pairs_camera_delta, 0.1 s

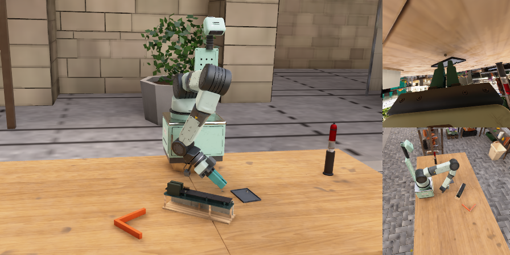R 125 227 1690, 71 70 -6, 32 -24 92, 10. Camera 693, 3 -96 -26

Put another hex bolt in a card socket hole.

position x=+0 y=+4 z=+2 rotation rx=+0.1 ry=+0.1 rz=+0.0
